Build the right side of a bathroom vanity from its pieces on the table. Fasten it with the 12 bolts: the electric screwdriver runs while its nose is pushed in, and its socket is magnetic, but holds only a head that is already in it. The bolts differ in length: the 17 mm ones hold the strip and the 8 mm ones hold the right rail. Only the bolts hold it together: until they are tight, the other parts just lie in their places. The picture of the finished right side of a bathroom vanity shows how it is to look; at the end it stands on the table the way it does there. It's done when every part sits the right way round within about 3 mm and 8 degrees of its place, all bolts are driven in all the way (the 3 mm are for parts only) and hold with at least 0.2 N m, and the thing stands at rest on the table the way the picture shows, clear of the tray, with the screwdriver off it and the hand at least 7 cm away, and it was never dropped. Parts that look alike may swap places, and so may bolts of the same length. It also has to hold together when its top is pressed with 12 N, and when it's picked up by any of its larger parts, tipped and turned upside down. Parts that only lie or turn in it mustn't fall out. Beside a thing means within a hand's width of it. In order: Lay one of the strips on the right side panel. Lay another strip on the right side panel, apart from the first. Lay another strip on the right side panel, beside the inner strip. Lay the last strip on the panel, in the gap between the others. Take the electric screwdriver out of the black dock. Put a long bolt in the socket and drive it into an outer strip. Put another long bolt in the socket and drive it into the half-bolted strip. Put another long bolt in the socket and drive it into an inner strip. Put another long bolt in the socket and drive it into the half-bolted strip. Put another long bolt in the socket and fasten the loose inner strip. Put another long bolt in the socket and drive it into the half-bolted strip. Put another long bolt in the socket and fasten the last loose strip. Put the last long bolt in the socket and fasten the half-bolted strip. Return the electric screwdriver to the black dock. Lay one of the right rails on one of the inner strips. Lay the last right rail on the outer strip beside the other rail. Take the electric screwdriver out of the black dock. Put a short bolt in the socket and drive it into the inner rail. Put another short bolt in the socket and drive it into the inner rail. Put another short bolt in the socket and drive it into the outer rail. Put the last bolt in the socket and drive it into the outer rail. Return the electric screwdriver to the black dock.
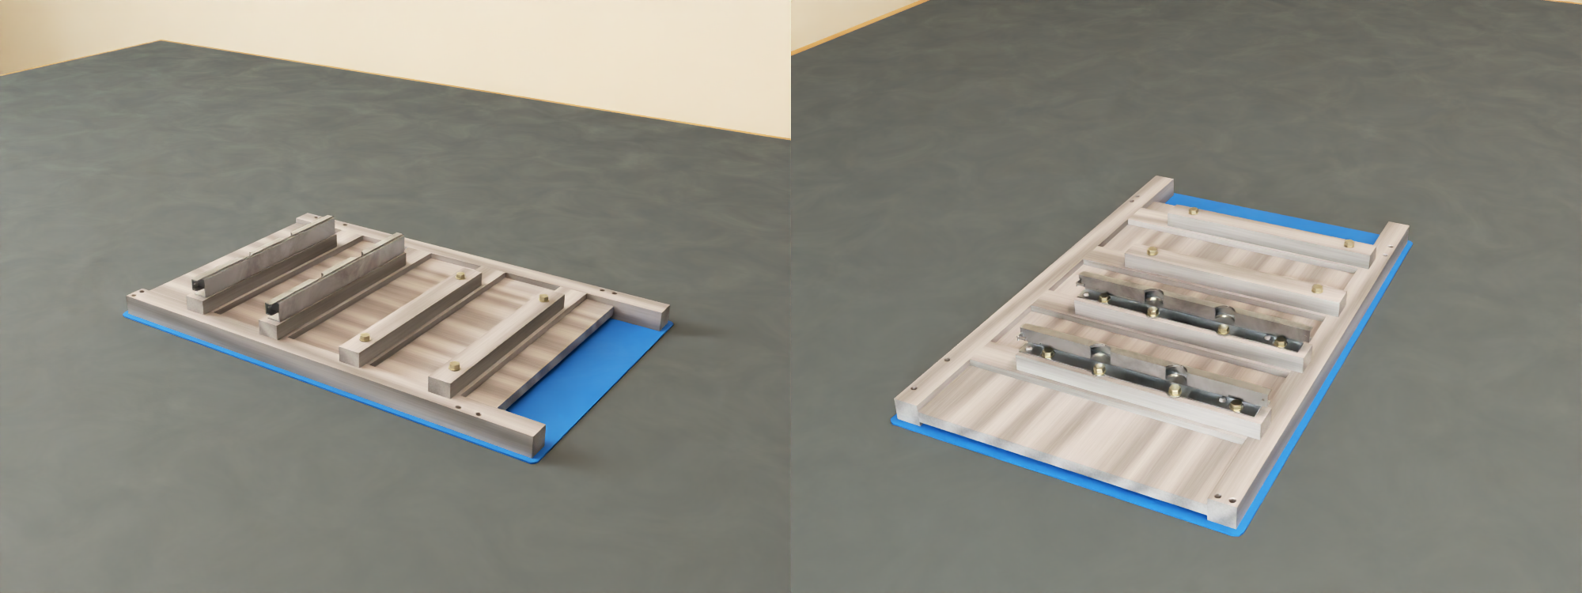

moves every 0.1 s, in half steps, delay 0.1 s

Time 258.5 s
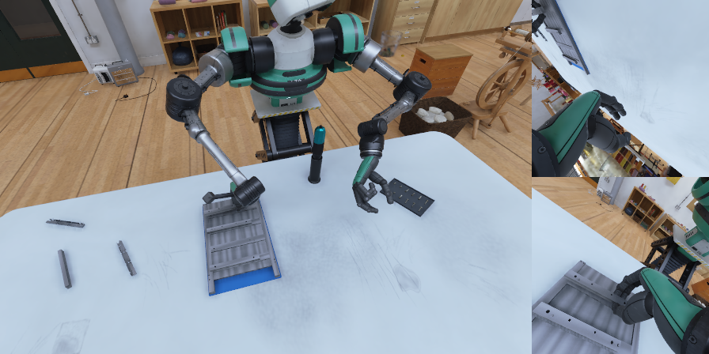C543 R466657387488599503476494597010t516536624i523561625m506560625r489543556l478542551e435579420 L573638368547538420581446523031t515476624i524430626m506430626r490460566l479461559e624605473

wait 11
Ri500496499
hold
hold
Ri499496499
hold
hold
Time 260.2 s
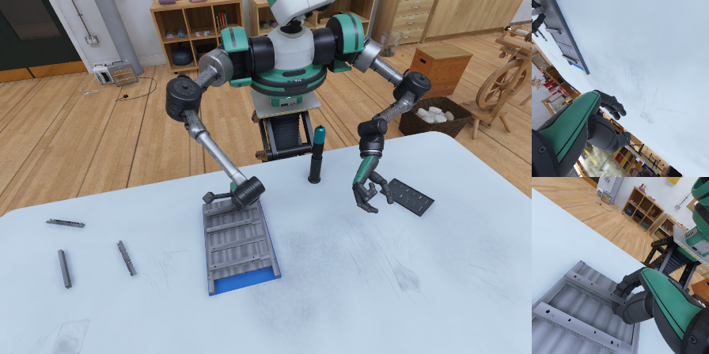C543 R466657387488599503476494597010t516536624i524561625m506560625r489543556l478542551e435579420 L573638368547538420581446523031t515476624i524430626m506430626r490460566l479461559e624605473

hold
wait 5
R503506500501502501500
R504512498503504503500t501506498
R504514498503504503500
R501510499
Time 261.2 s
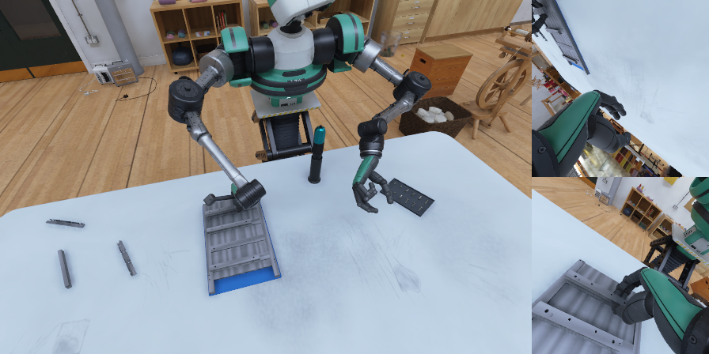C543 R467659386487599505478492597010t516536624i524561625m506560625r489543556l478542551e436580419 L573638368547538420581446523031t515476624i524430626m506430626r490460566l479461559e624605473

R501506501
hold
hold
R500502500m500498499
hold
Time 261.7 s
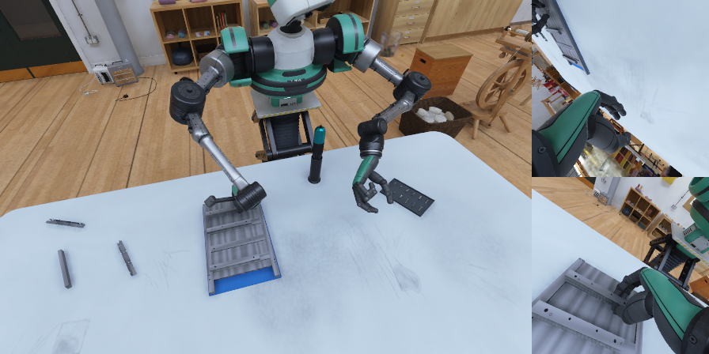C543 R467660386487599505478492597010t516536624i524561625m506560625r489543556l478542551e437581419 L573638368547538420581446523031t515476624i524430626m506430626r490460566l479461559e624605473

hold
hold
R500500500
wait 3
R500502497
hold
R503500497t500507498i499495499
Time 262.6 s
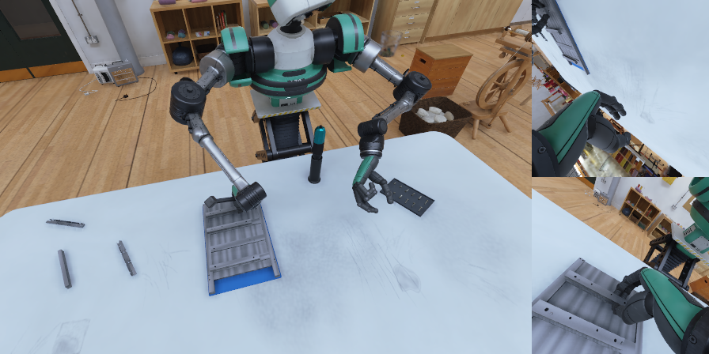C543 R467660386487599505478492597010t516536623i524561625m506560625r489543556l478542551e437581419 L573638368547538420581446523031t515476624i524430626m506430626r490460566l479461559e624605473

R503500500
R500502503
R497502506
R497500506t501507498
R496500504m500499500
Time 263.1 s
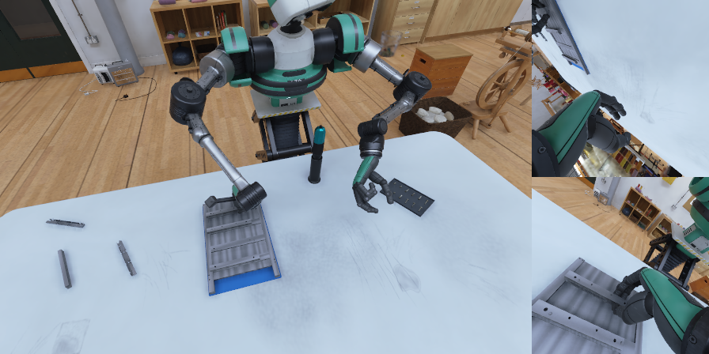C543 R467660387487599505478492597010t516535624i523561626m506559624r489543556l478542551e437581419 L573638368547538420581446523031t515476624i524430626m506430626r490460566l479461559e624605473

R497500500
R500500497
R501500496m500498499
Rm500497499
R500500500
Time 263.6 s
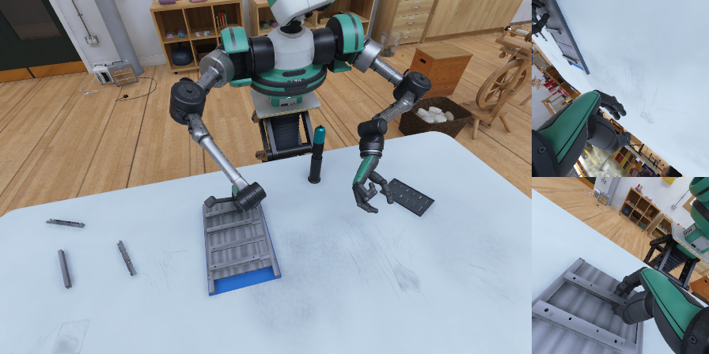C543 R467660386487599505478492597010t515536624i523561626m506561625r489543556l478542551e437581419 L573638368547538420581446523031t515476624i524430626m506430626r490460566l479461559e624605473

hold
R500500500
hold
hold
hold
hold
hold
hold
hold
Rt502507498
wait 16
Rt502506498
R500496500
R501490499
R501484499
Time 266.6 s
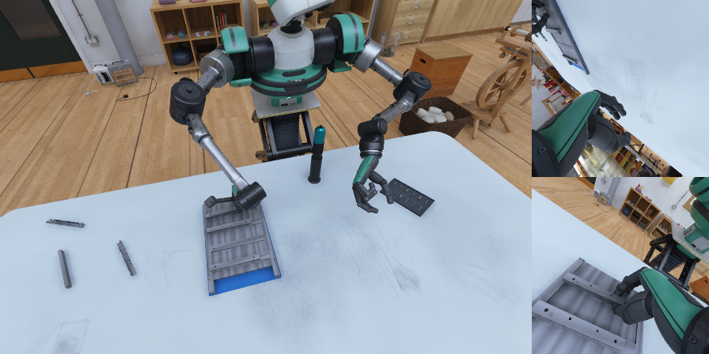C543 R467660386487599505478492597010t516536623i523561626m506561626r489543556l478542551e437581419 L573638368547538420581446523031t515476624i524430626m506430626r490460566l479461559e624605473

R500482500
R499486501
Rt501507498
hold
R500498500
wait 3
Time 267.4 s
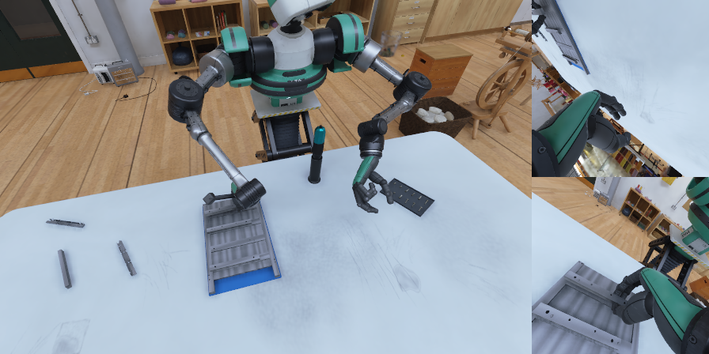C543 R467657386487599505478492597010t516536624i523561626m506560625r489543556l478542551e436579419 L573638368547538420581446523031t515476624i524430626m506430626r490460566l479461559e624605473

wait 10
Rt500507498
Rm500498499
hold
hold
hold
hold
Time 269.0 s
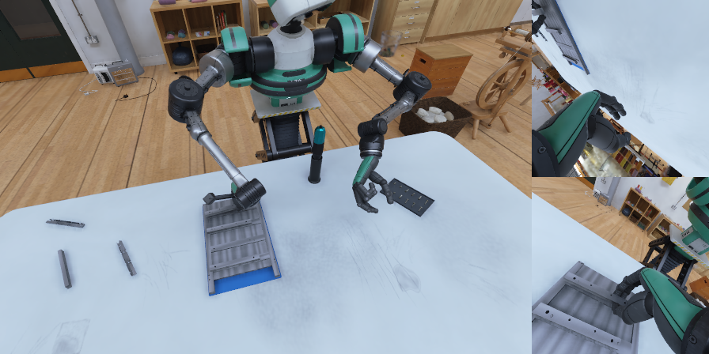C543 R467657386487599505478492597010t516536624i523561626m507560625r489543556l478542551e436579419 L573638368547538420581446523031t515476624i524430626m506430626r490460566l479461559e624605473

hold
hold
hold
Rt501507498
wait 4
Ri500495498
hold
hold
hold
Rt502507498
hold
